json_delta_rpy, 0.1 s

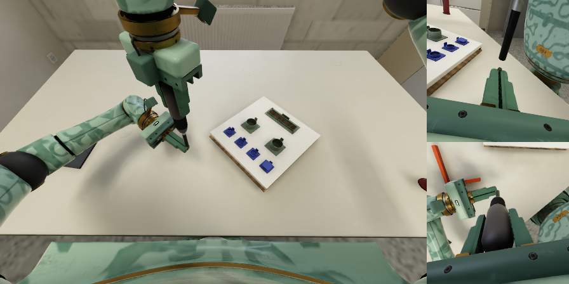R 399 75 286, 0 0 -100, -58 -82 0, 34. L 407 88 103, -56 -81 -18, -82 57 0, 2. Base. Head 0 58. Camera 174 0 508, 53 0 -85, 0 -100 0

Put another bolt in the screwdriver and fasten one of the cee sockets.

{"right": {"position": {"x": 0.3, "y": 0.4, "z": -2.0}, "rotation": {"roll": 0.0, "pitch": -0.5, "yaw": 0.0}, "grip": 0.00}, "left": {"grip": 0.00}}
